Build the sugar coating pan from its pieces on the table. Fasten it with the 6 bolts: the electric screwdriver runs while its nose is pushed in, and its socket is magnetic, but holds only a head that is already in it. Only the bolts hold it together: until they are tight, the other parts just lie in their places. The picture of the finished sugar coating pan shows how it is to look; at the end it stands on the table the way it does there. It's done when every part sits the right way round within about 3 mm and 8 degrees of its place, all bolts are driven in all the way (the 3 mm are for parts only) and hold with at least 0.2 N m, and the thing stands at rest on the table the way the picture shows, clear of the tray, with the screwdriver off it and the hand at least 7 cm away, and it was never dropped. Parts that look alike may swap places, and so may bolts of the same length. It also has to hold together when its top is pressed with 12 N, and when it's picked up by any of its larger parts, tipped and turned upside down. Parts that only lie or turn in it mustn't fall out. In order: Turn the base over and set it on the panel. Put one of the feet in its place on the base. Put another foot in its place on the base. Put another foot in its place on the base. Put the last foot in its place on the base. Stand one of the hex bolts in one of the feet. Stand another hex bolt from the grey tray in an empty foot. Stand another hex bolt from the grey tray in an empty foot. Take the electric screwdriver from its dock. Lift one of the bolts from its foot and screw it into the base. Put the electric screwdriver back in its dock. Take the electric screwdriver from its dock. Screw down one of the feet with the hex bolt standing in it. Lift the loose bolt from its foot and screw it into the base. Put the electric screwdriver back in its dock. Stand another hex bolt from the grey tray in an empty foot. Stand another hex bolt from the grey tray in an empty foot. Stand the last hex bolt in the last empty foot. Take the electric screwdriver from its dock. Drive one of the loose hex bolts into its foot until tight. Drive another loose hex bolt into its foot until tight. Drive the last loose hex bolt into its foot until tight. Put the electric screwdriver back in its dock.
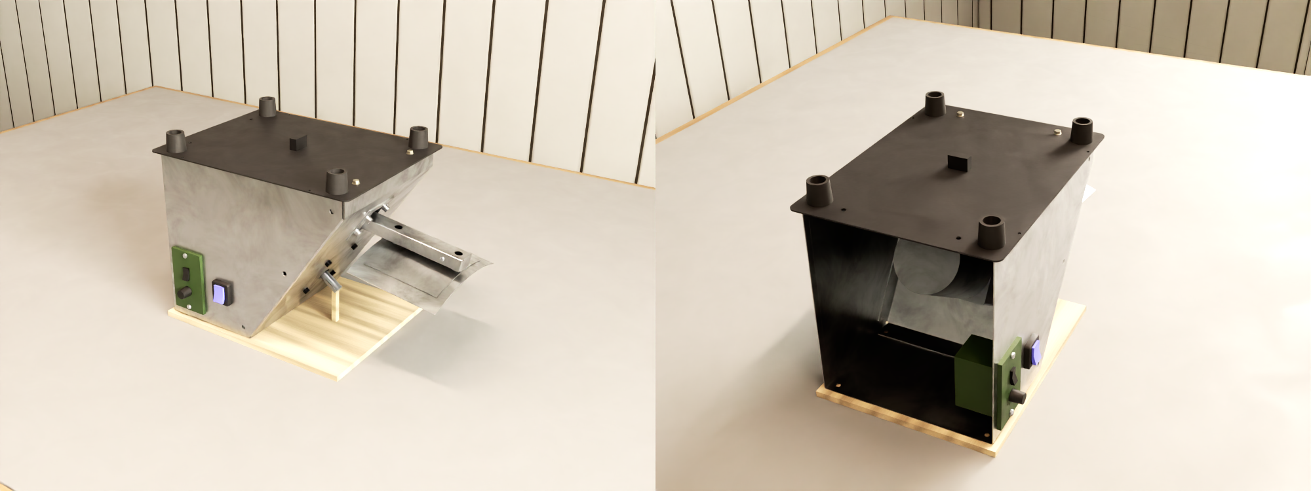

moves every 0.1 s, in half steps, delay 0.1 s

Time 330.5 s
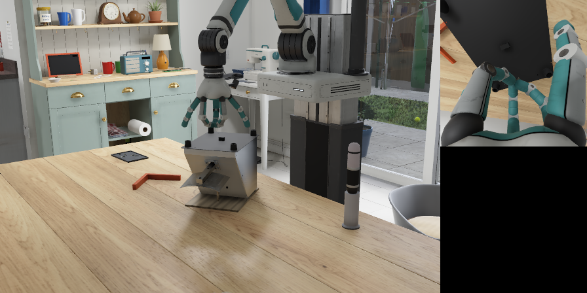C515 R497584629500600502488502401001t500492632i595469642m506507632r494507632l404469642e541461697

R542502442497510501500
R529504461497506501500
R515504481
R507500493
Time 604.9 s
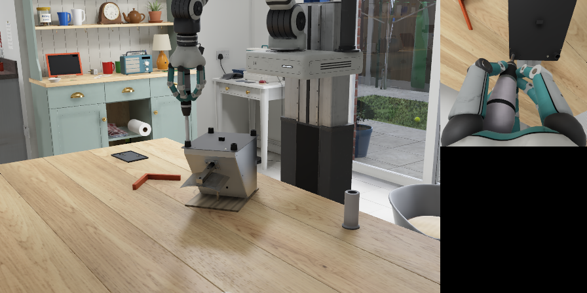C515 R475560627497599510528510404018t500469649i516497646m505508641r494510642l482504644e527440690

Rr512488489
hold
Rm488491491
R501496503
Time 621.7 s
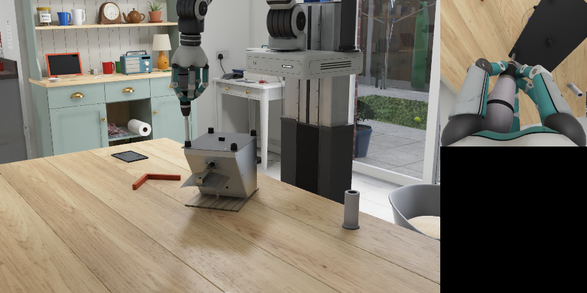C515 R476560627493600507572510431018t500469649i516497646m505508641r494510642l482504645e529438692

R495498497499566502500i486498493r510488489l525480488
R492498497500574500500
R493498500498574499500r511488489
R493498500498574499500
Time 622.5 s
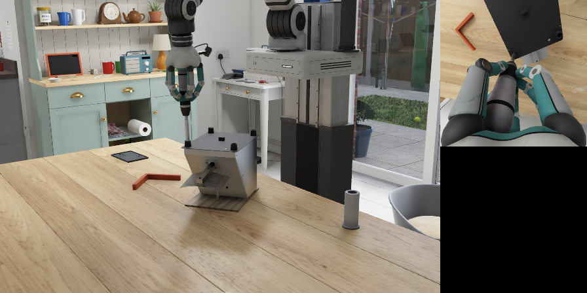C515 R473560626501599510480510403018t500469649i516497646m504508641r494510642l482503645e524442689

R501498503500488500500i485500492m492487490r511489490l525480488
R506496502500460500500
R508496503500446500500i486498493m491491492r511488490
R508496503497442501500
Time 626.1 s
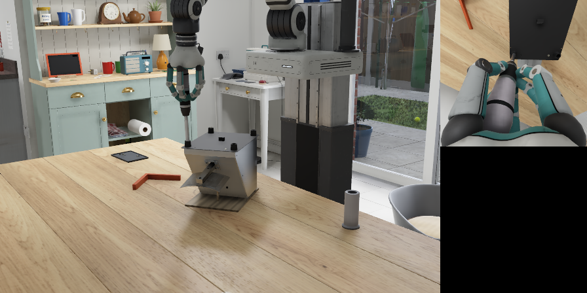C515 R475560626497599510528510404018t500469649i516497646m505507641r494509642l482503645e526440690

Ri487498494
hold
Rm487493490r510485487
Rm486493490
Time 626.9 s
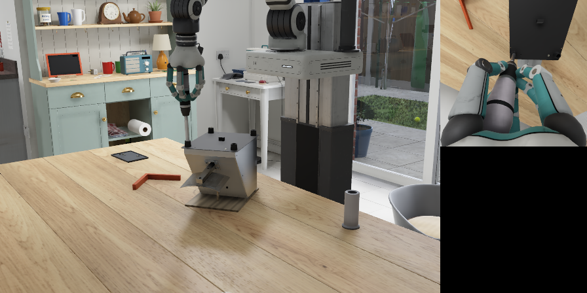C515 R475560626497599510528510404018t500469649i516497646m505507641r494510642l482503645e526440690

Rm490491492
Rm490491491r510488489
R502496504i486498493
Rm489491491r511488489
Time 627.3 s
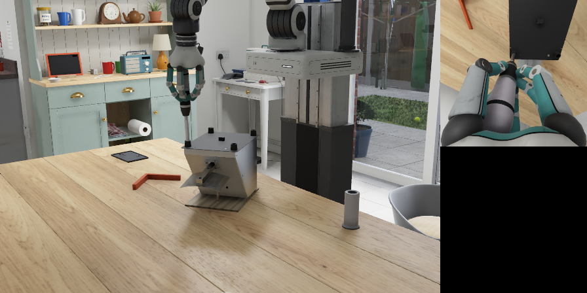C515 R475560626497599510528510404018t500469649i516497646m505507641r494510642l482503645e526440690

hold
hold
Ri486499493m488492491r510485487l526480487
hold
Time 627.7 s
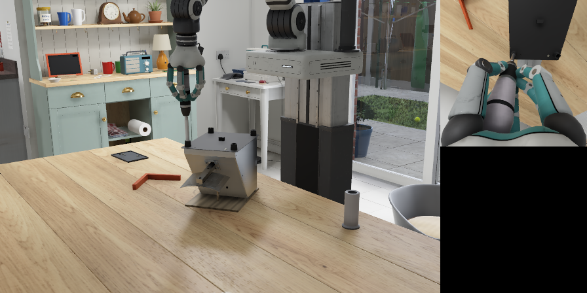C515 R475560626497599509528510404018t500469649i516497646m505507641r494510642l482503645e526440690

Ri487498493r510488489l525480488
hold
Rm488492490r511488489
Ri487499493m487492490r510485487l526480487
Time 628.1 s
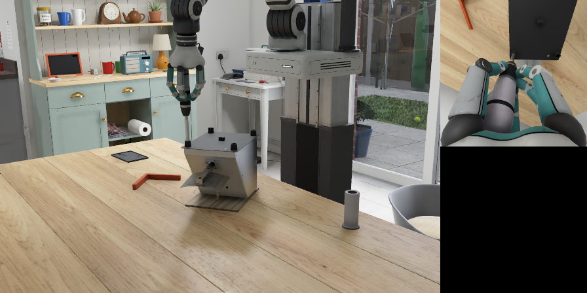C515 R475560626497599509528510404018t500469649i516497646m505508641r494510642l482503645e527440690

hold
Ri487498494r510487489
Rr511487489
R502496504500484500500
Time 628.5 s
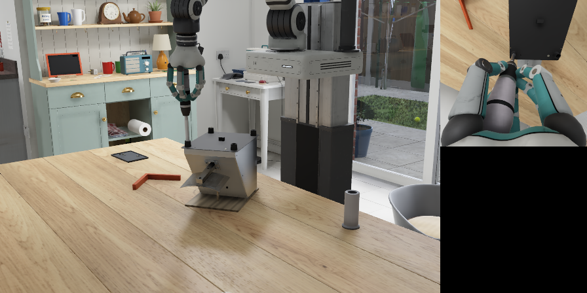C515 R475560626497599509528510404018t500469649i516497646m504508641r494510642l482503645e527440690

R505496506500462500500m486493490
R507496507500446500500i487499494r510485487
R507496507498440499500i484502491m492487490l526481487
R505496506498446499500
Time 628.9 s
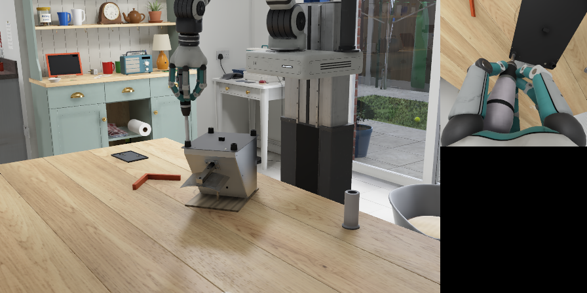C515 R476560627494599508555510417018t500469649i516497646m504508641r494509642l482503645e528439690

R504496508500456500500i486499493m492490492r510489490l525480488
R502496504500484500500m490491491
R499496502500520500500i486498493
R496496499500550500500
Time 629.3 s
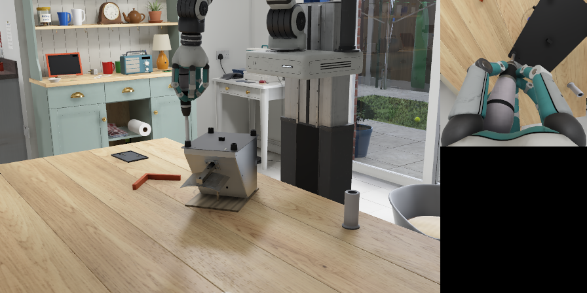C515 R476560627493600507571510431018t500469649i516497646m505507641r494510642l482503645e529438692

R496496499500566500500m490491491
R494496498499572502500
R493496500499574502500m489491491r510488490
R493496500500574500500
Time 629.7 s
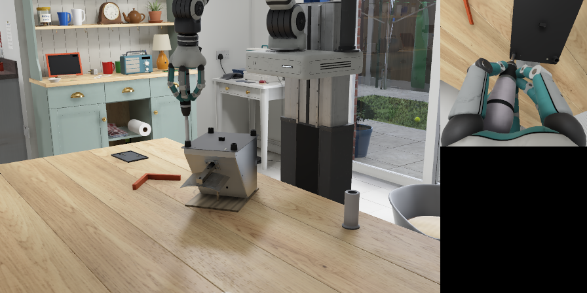C515 R475560626496599509530510405018t500469649i516497646m505507641r494510642l482503645e527440690

R492496502498574499500i486499493m489492491r510485487l526480487
R492496502498566499500m488492491
R495496504500554500500i487498494r510488490
R499496502500522500500
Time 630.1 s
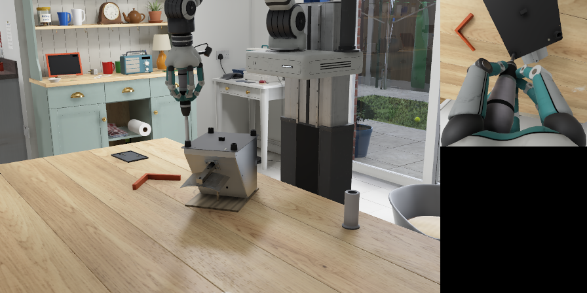C515 R474560626502599510479510403018t500469649i516497646m505507641r494509642l482503645e525441689

R503496502500484500500i487498493r511488489
R505498503499456502500m488493491r510485487
R507496505499444502500
R509496504500442500500m487493490
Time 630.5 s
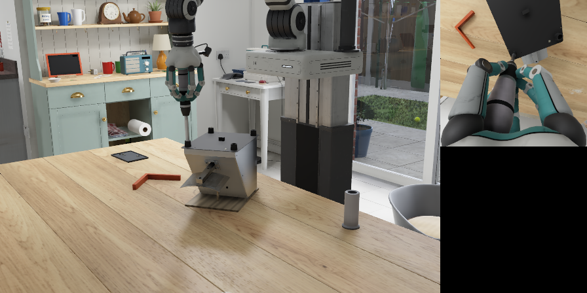C515 R474560626500600510494510401018t500469649i515497646m505507641r494510642l482503645e525441689

R507498505500444500500i487498494r511488489
R505496503498460499500i486498493m492491492r510488490l525480488
Ri486499493m492487490r511489490
R501496503500498500500m492491492r510485487
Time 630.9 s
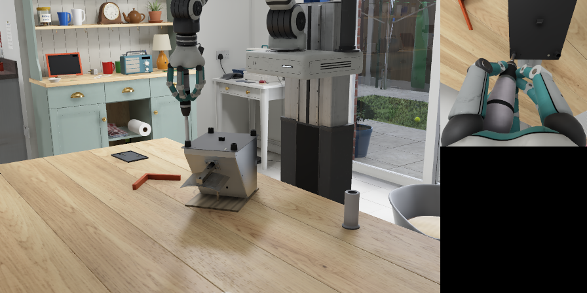C515 R475560626497600509528510404018t500469649i515497646m505507641r494510642l482503645e527440690

Ri486498493r510488490
Rm490492492
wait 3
Rm490492492r510488489
R501496503500498500500
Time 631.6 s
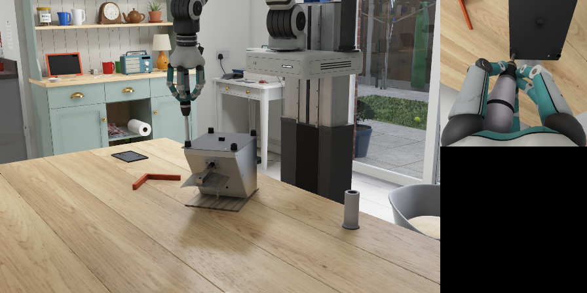C515 R475560626497599510527510404018t500469649i516497646m505507641r494510642l482504645e527440690

R502498504500478500500m489492491
R505498506498456499500
R507498507498446499500
R507498507499442502500m488493491r510485487l526480487
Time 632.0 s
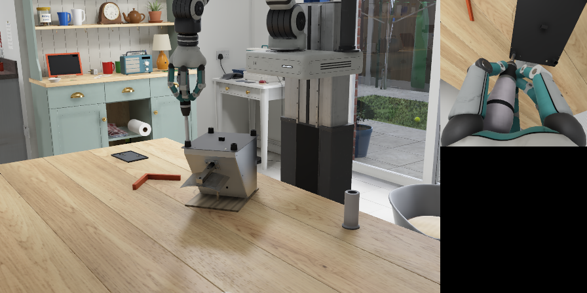C515 R475560627495600508547510412018t500469649i516497646m505507641r494510642l482504645e527439690

R505498506500446500500
R505498506500458500500r510488489
R501498503500492500500
R499498502500528500500i485499492m492488490r510489490
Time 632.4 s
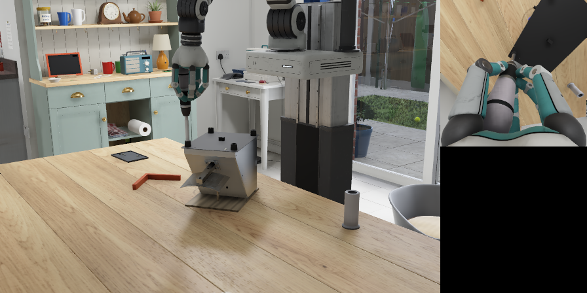C515 R476560627492599507572510432018t500469649i515497646m505507640r494510642l482504645e529438692

R496498499498554499500m491491492r510485487
R494496498498568499500i486499493r510485488
R494496498500574500500i486498493r510488490l525480488
R493496500500574500500
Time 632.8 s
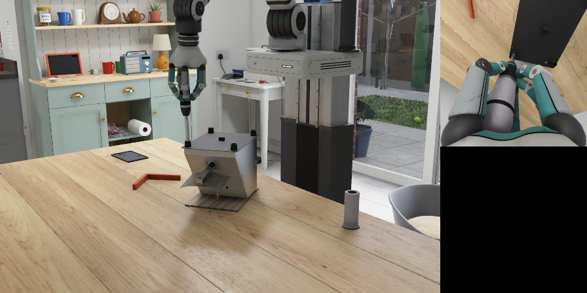C515 R475560627496600509540510409018t500469649i516497646m505507641r494509642l482503645e527439690

R493496500500574500500m490492491
R492496502500574500500
R493496503498564499500m489492491
R494496501497548501500i486499493r510485487
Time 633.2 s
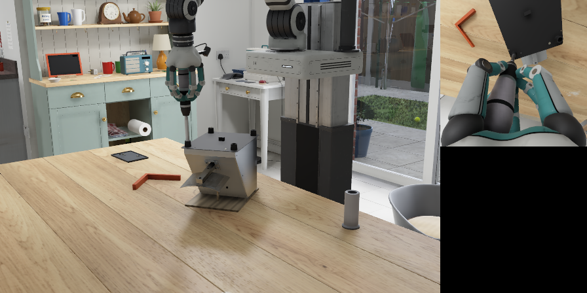C515 R474560626501599511487511401018t500469649i516497646m505507640r494510642l482504645e525441689

R499496502499512502500
R503496502500476500500i487498494r510488490
R508496503500454500500m488492491
R508496503497444501500
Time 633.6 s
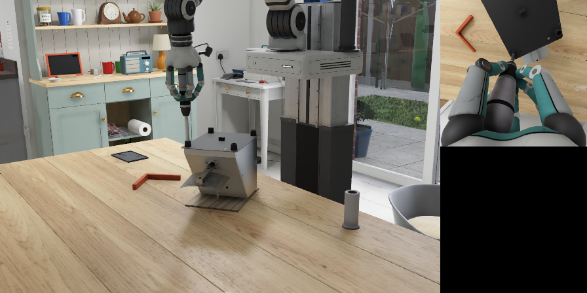C515 R474560626501599510486510402018t500469649i516497646m505507640r494510642l482504645e524442689

R508496503497442501500m488493491r510485487l526480487
R507498505500446500500i487499493
R505498503500466500500i484501491m492487490l526481487
R503498502500488500500i486499493r510489491l525480488
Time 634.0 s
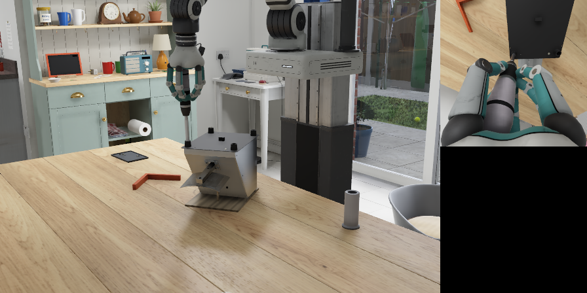C515 R475560626497600509527510404018t500469649i515497645m505507640r494509642l482503645e526440690

Rm491491492
Ri486498494
Ri486498493r509488490
Rr510488490
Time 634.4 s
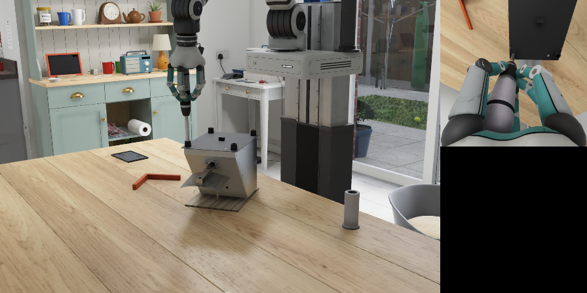C515 R475560626497599510527510404018t500469649i516497646m505507641r494510642l482504645e527440689

Rm490491491
hold
Rm489491491
hold
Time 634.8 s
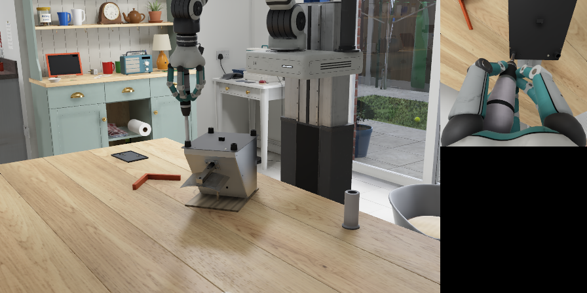C515 R475560626497599510527510404018t500469649i515497646m505507641r494510642l482504645e527440689

Ri486499493m489492491r510485487
Rl526480487
Ri487498494r510488490l525480488
Rm488492491
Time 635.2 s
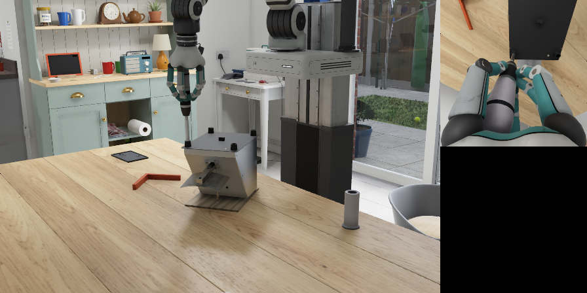C515 R475560626497599510527510404018t500469649i515497646m505507641r494509642l482503645e527440689

hold
Ri486498493m488493491r510485487l526480487
hold
Ri487498493r510488489
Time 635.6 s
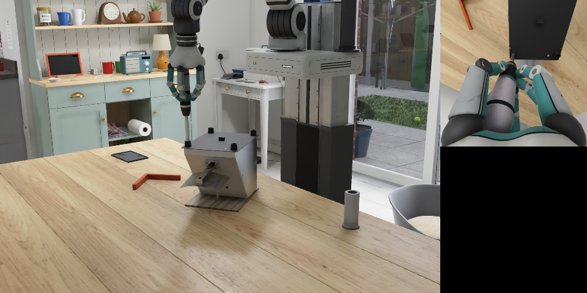C515 R475560626497599510527510404018t500469649i515497646m505507641r494510642l482504645e527440689

Ri485499492m492488490r510489490l525480488
hold
Ri486498493m491491492r510488490
hold
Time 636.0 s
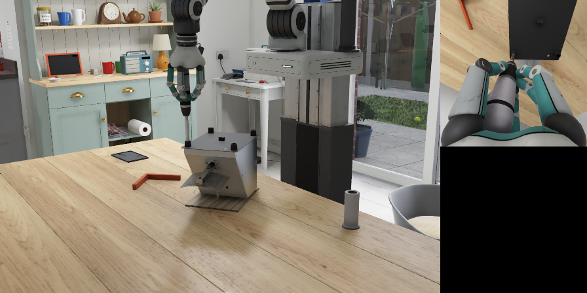C515 R475560626497599510527510404018t500469649i515497646m505507640r494510642l482504645e527440689

Ri487498493m490492492
hold
hold
Rm489492491
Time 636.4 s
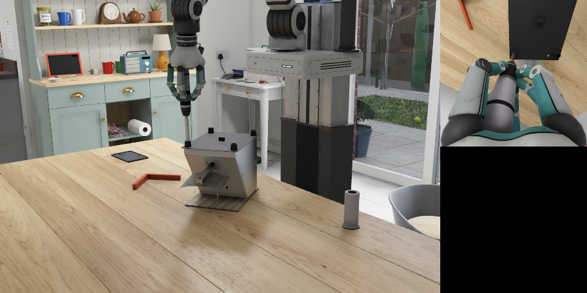C515 R475560626497599510527510404018t500469649i516497646m505507641r494510642l482504645e527440689

hold
Ri486499493r510485487
Rm488492491l526480487
Ri487498494r510488490l525480488
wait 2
Ri487499493m488493491r510485487l526480487
Rm487493491
hold
Ri486500493m492488490r510489490l525480488
hold
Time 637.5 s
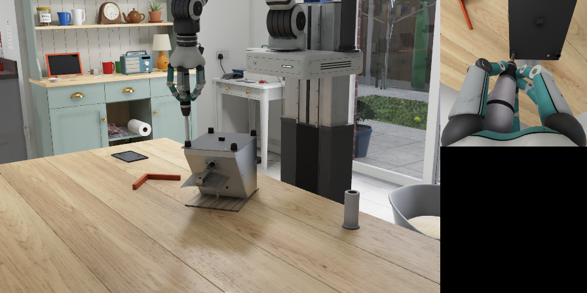C515 R475560626497599510527510404018t500469649i515497645m505507641r494509642l482503645e527440689

Ri487498494m491491492r510488490
hold
Rm490492492
R499496502
Rm489492491
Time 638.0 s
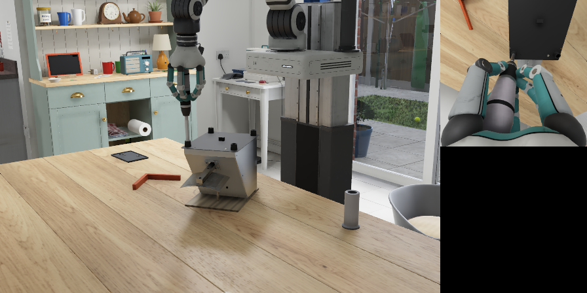C515 R475560626497599510527510404018t500469649i516497646m505507641r494510642l482504645e527440689

Ri486499493r510485487
R502496501
Ri487498494m489492491r510488490
hold
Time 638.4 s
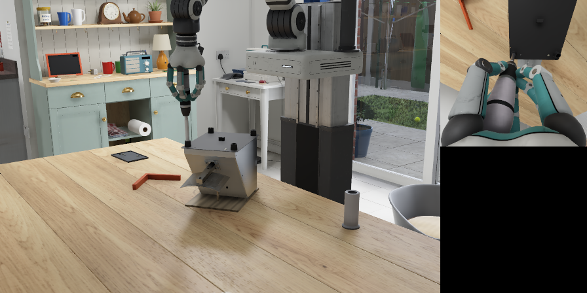C515 R475560626497599510527510404018t500469649i516497646m505507641r494509642l482503645e526440689

Rm488492491
Ri487499493r510485487l526480487
hold
Rm487493491
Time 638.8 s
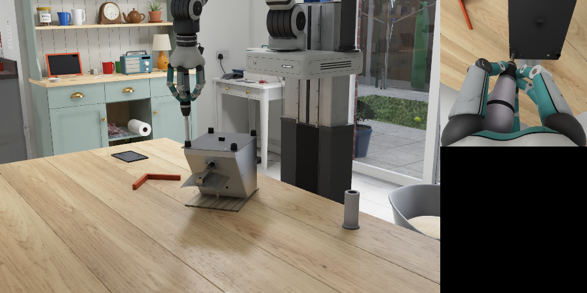C515 R475560626497599510527510404018t500469649i515497646m505507641r494510642l482504645e526440689

Ri487498494m487492491r510488490l525480488
Rr510488489
Ri485501492m492488490r510485488l526481487
Ri486500492m491491492l526480487
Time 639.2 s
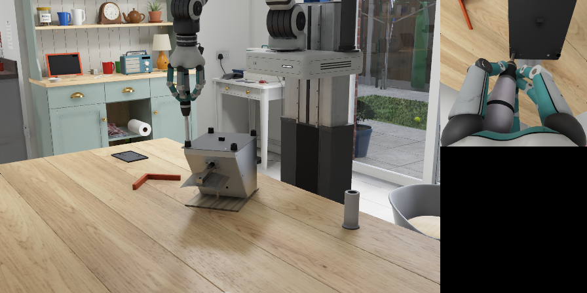C515 R475560626497599510527510404018t500469649i515497646m505507641r494510642l482503645e526440689

R501496503498498499500i487498494r510488490l525480488
R502496504498480499500
R505496506499458502500m490492492
R507496507499446502500i486498493
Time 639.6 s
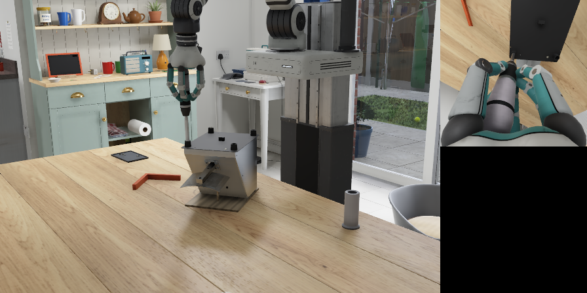C515 R475560626496600509537510408018t500469649i516497646m505507641r494510642l482503645e527440690

R506496509500442500500
R504496508500446500500i486499493m489492492r510485488l526480487
R504496508498456499500
R502496504498488499500i487498493m489492491r510488489
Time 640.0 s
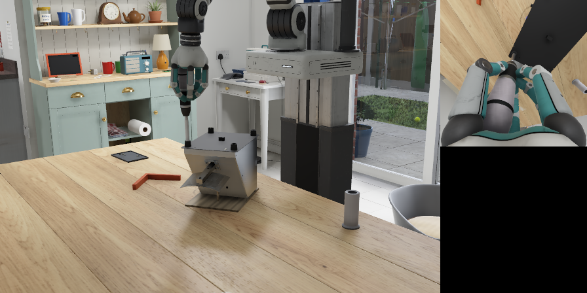C515 R476560627493599507571510430018t500469649i515497646m505507641r494510642l482503645e528438691

R499498502500524500500
R497498498500552500500
R495496497500568500500m488493491r510485487
R492496497500574500500
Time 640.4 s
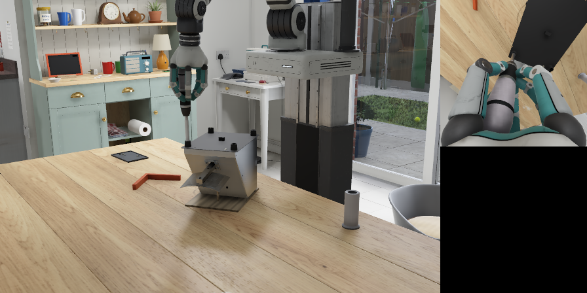C515 R476560626494600508554510416018t500469649i515497645m505507641r494510642l482503645e528439691

R493496500500574500500
R494496501499574502500i487498494r510488489
R493496500497574501500m488493491
R493496503498564499500
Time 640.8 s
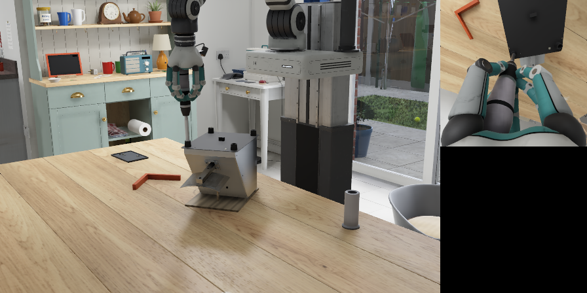C515 R474560626499599510501510401018t500469649i515497645m505507641r494510642l482503645e526441689

R493496503500550500500m487494491r510485488
R499496502500518500500
R503496502498482499500i485501492m491488490l526481487
R507496505497456501500
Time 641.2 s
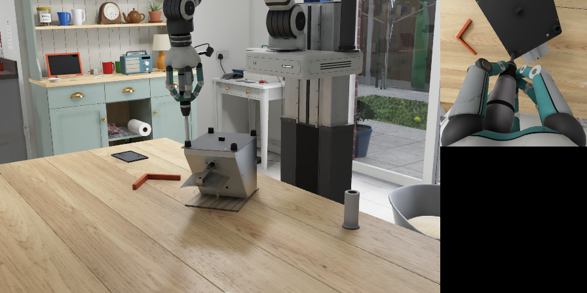C515 R473560626502599510476510403018t500469649i515497646m505507641r494510642l482503645e524442688

R507496505499444502500i487498493m492491492r510489490l526480487
R507496505500440500500m491491492
R507496505500444500500
R507496505500464500500i486499493m490492492r510485487
